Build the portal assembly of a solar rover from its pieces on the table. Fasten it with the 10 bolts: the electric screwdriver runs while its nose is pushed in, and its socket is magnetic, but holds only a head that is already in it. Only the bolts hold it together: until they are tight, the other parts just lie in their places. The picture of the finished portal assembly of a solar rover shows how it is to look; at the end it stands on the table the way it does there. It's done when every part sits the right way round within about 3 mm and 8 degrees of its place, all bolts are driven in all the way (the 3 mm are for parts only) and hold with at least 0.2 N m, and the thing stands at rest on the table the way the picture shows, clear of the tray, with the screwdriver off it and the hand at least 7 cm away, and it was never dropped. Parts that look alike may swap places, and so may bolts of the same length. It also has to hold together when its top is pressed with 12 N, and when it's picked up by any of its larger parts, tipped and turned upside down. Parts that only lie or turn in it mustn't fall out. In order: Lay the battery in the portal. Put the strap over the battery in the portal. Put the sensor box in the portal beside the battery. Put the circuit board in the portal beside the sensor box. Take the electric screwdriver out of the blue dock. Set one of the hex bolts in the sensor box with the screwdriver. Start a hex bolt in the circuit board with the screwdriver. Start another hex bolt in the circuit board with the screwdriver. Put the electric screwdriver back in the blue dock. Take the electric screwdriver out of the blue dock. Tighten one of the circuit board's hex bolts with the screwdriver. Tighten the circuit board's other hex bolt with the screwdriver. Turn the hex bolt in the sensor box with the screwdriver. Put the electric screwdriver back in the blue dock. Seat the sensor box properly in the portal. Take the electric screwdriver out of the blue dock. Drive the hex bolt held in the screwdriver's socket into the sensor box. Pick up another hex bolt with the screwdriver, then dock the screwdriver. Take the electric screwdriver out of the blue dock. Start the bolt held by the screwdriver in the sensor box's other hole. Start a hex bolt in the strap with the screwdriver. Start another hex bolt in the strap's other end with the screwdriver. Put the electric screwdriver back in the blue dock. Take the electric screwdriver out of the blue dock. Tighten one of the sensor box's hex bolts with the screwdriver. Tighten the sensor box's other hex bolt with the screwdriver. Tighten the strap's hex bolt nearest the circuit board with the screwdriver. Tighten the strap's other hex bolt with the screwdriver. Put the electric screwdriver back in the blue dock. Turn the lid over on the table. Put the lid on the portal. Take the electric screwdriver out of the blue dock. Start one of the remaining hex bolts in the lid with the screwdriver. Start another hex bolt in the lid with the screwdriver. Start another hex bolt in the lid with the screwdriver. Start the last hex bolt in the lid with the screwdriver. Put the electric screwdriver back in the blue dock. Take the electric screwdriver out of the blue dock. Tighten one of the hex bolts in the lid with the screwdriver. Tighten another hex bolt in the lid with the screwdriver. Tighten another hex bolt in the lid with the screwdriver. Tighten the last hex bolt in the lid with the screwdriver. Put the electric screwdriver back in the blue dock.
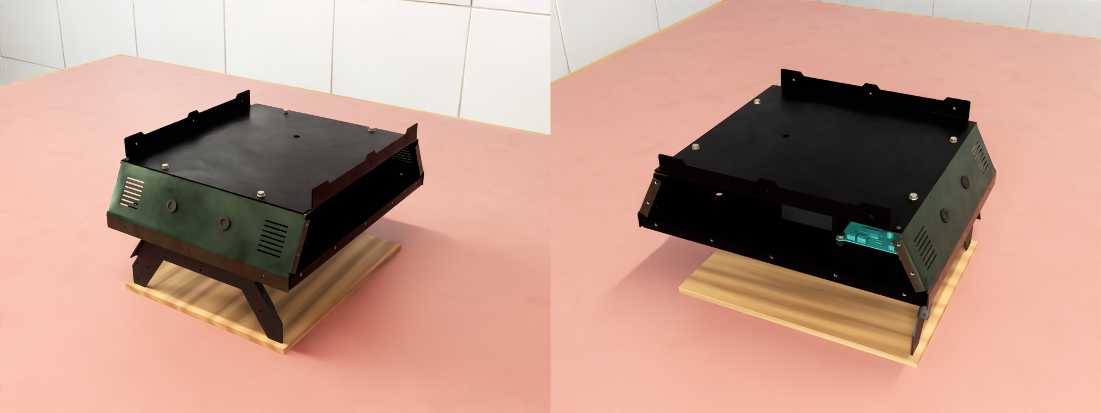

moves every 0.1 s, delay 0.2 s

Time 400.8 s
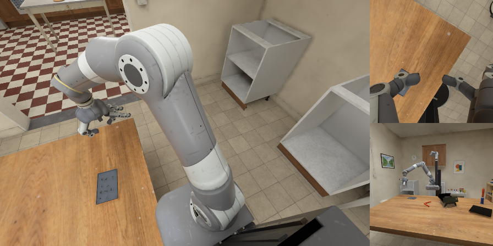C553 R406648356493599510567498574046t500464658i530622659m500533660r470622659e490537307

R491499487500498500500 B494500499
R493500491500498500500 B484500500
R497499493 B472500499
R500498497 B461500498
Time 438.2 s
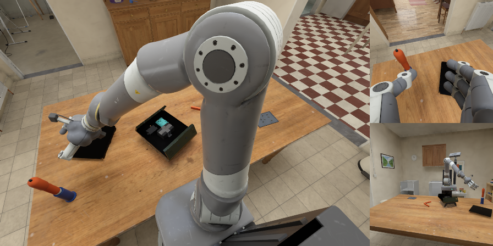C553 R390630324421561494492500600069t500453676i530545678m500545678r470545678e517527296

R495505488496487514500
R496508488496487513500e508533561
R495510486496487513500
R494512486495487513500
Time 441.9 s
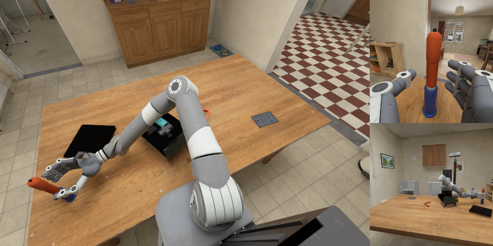C553 R372662295424500435435501576070t500452676i530545678m500546678r470546678e500602365

R495501497t500505500i500495500m500495500r500495500
Rt500502500i500499500m500499500r500499500
Rt500507499i500497499m500497499r500497499
Rt500511498i500494499m500494499r500494499
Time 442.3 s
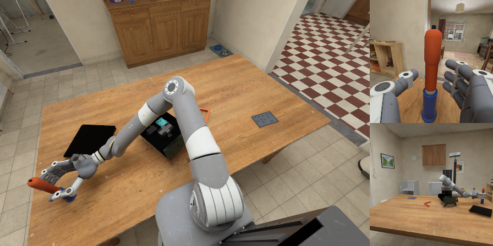C553 R369663293424502435435501576060t500457676i530540678m500540678r470540678e497602364

Rt500512498i500494499m500494499r500494499
Rt500497501i500501501m500500501r500501501
Rm500503501r500503501
hold
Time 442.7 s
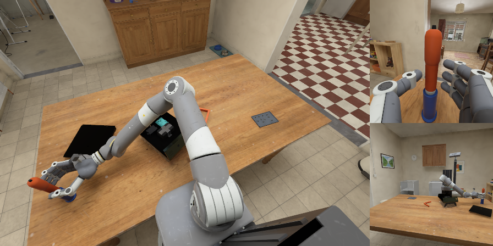C553 R369663293424502435435501576045t500467674i530535677m500535677r470535677e497602364

hold
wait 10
Rt500505500i500495500m500495500r500495500
hold
Rt500505500i500495500m500495500r500495500
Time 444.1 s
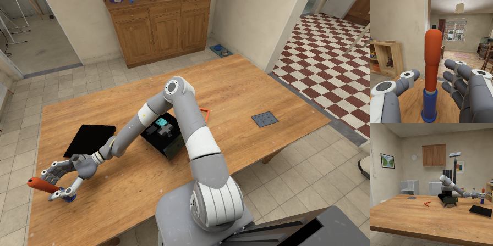C553 R369663293424502435436501576055t500460676i530538678m500538678r470538678e497602364

Rt500505500i500494500m500495500r500495500
Rt500505500i500495500m500495500r500495500
Rt500505500i500495500m500495500r500495500
Rt500505500i500495500m500495500r500495500
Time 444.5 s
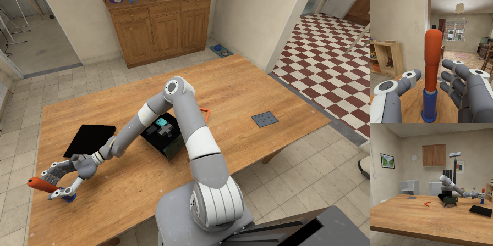C553 R369663293424502435436501576044t500465676i530532678m500533678r470532678e497602364

Rt500505500i500495500m500495500r500495500
Rt500505500i500495500m500495500r500495500
Rt500505500i500495500m500495500r500495500
Rt500505500i500494500m500495500r500495500
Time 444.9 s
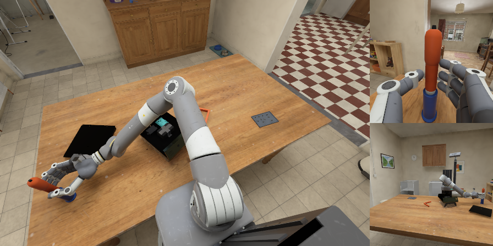C553 R369663293424502435436501576032t500471676i530526678m500526678r470526678e497602364

Rt500500499i500499500m500499500r500501500
R500500500t500508497i500496498m500496498r500496498
Rt500517494i500492497m500492497r500491497
Rt500525489i500487495m500487495r500487495
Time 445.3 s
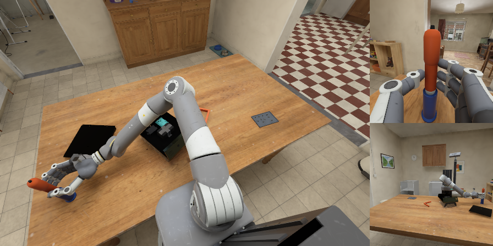C553 R369663293424502436436501576026t500473676i530522679m500523679r470523678e497602364

Rt500524490r500487496
Rt500524490i500487495
hold
Ri500487496
